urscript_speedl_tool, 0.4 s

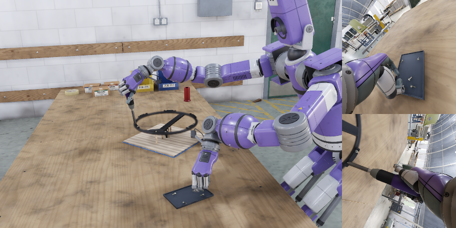R -259 395 1489, -85 49 20, -18 9 -98, 0, tips 66 95 79, 21 39 86, 5 32 75, -11 25 57. L 79 625 1015, 0 100 0, 44 0 90, 4, tips 18 -33 106, 18 -60 108, 6 -44 74, -10 -41 66. Base. Camera 646, -1 32 95, 100 4 0

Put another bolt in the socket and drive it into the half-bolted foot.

speedl(in_tool([0.007, -0.014, -0.030, -0.02, -0.18, 0.07]), a=5) # right
rq_move(255) # right
set_thumb([0.000, 0.000, 0.000]) # right
set_index([0.000, 0.000, 0.000]) # right
set_middle([0.000, 0.000, 0.000]) # right
set_ring([0.000, 0.000, 0.000]) # right
speedl(in_tool([0.000, 0.000, 0.000, 0.00, 0.00, 0.00]), a=5) # left
rq_move(244) # left
set_thumb([0.000, 0.000, 0.000]) # left
set_index([0.000, 0.000, 0.000]) # left
set_middle([0.000, 0.000, 0.000]) # left
set_ring([0.000, 0.000, 0.000]) # left
set_base([0.000, 0.000, 0.000])
